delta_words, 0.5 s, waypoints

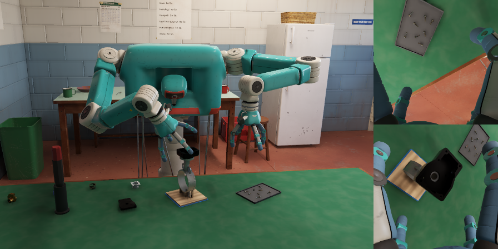R -21 380 1102, 50 81 29, 50 1 -87, 126, tips 0 -72 123, 73 0 123, 0 73 123, -73 0 123. L 230 393 1171, 1 100 0, -96 0 -28, 106, tips 0 59 123, 96 0 109, 0 -60 123, -95 0 110. Base. Camera 587, 0 27 96, 100 -1 0

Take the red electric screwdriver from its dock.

R left 100 up 30 near 28 tipnear 3 cw 4 tipleft 8 close 30t500517500i477500500m500479500r522500500 L right 43 down 110 near 29 ccw 7 close 23t500494501i497500503m500510500r503500502
